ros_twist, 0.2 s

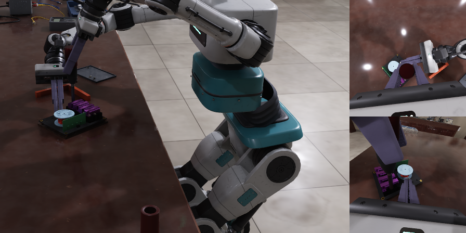R 581 53 31, 0 85 -53, 100 1 0, 2. L 548 23 159, 43 1 -90, 1 -100 0, 37. Base. Camera 589 1675 758, -20 -88 -42, -98 21 4

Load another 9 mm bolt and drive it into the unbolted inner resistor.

right_twist: {linear: {x: 0.000, y: 0.000, z: 0.000}, angular: {x: 0.00, y: 0.00, z: 0.00}}
right_gripper: {position: 0.000}
left_twist: {linear: {x: -0.001, y: 0.000, z: -0.002}, angular: {x: 0.00, y: 0.00, z: 0.00}}
left_gripper: {position: 0.026}
cmd_vel: {linear: {x: 0.000, y: 0.000}, angular: {z: 0.00}}
